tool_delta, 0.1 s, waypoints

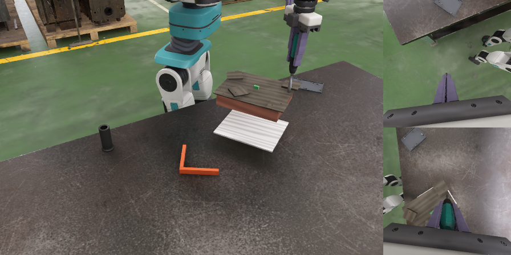R 344 489 1049, 0 100 0, 34 0 -94, 27. L 506 540 1798, 0 100 1, -96 0 -28, 2. Base. Camera 802, 0 59 81, 100 0 0

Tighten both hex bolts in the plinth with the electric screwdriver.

R501499499500500548473 L500500500500500500498 B500500500
